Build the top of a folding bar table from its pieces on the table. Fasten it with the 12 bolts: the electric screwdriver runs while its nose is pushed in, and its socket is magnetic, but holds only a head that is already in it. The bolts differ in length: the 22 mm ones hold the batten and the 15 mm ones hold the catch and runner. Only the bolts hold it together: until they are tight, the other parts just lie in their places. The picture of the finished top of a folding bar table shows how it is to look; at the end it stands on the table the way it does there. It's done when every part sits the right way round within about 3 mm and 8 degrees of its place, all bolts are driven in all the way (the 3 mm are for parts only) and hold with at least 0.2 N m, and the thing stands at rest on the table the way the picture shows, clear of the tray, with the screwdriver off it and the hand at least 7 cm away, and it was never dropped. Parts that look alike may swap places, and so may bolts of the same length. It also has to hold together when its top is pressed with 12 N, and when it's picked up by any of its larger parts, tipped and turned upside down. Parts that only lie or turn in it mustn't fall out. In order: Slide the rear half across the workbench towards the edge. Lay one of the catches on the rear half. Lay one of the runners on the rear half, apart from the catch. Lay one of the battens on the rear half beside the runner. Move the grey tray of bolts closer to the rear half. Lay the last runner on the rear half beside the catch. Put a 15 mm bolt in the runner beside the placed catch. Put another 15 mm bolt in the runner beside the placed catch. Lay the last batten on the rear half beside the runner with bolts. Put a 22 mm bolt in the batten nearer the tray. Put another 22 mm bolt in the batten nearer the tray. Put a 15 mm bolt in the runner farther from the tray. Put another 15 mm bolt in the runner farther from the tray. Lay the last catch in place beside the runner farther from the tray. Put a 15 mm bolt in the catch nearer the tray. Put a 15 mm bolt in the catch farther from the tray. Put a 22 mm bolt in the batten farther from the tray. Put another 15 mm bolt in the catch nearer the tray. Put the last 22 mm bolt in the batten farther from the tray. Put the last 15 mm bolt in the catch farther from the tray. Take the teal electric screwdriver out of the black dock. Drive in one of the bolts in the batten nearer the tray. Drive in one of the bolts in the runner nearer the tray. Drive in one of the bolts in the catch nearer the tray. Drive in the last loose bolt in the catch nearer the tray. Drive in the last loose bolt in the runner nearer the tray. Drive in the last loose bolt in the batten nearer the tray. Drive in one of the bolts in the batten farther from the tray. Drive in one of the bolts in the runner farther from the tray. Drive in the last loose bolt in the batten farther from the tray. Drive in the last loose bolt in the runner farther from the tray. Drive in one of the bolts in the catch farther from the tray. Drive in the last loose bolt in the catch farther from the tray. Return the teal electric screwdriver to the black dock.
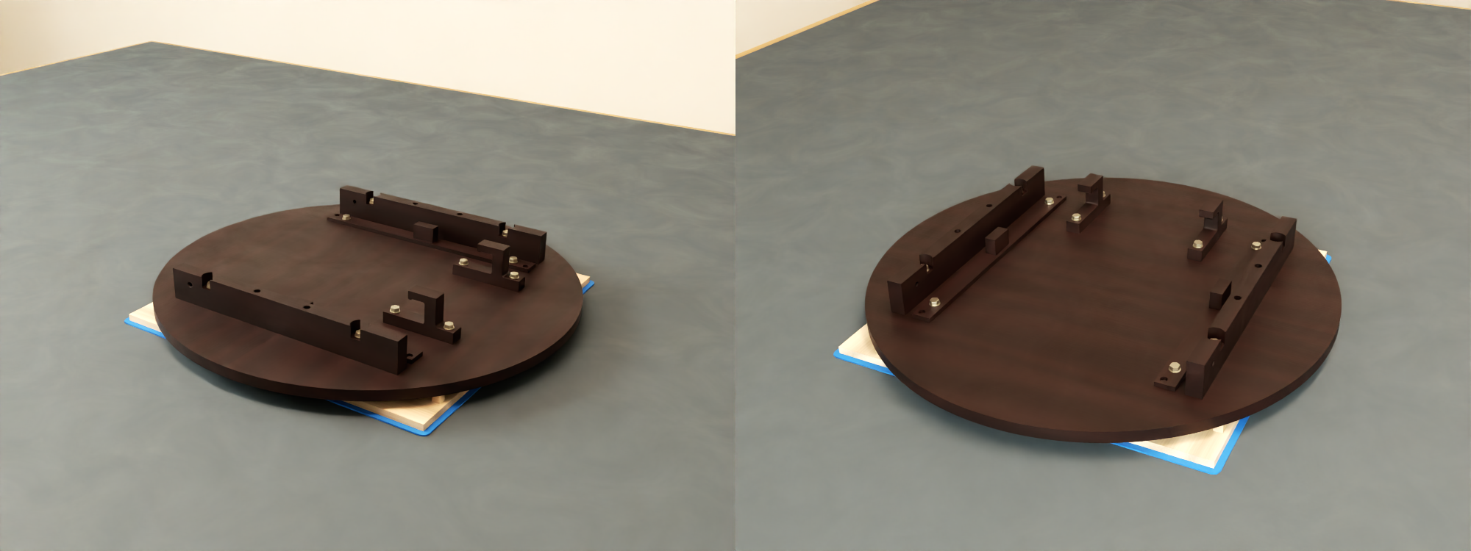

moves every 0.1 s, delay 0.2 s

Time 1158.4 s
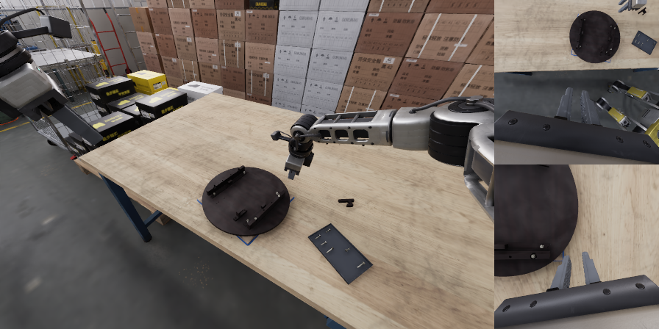C540 R546618375506597522538478590022e584536311 L432548327525594524569500428016e381517256 E487540

R542504486492488489500
R542505485492488490500
R541506485491488490500e511496494
R539507485490488490500
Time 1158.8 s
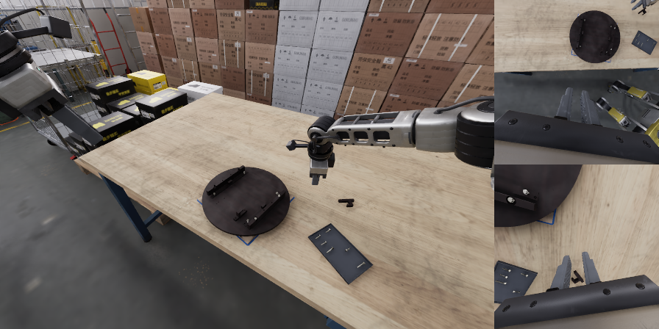C540 R564619369519597513518484597022e591535308 L432548327525594524569500428016e381517256 E487540

R536509487491489491500
R531512489492491492500
R523515492494493494500
R514515495496495496500
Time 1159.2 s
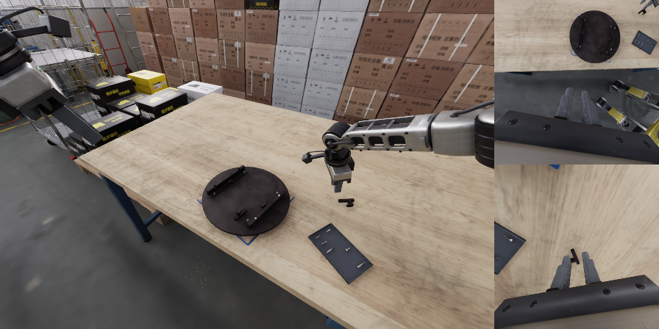C540 R580623363531595504500496600022e594535306 L432547327525594524569500428016e381517256 E487540

R507512497
R503508498
hold
R501501500
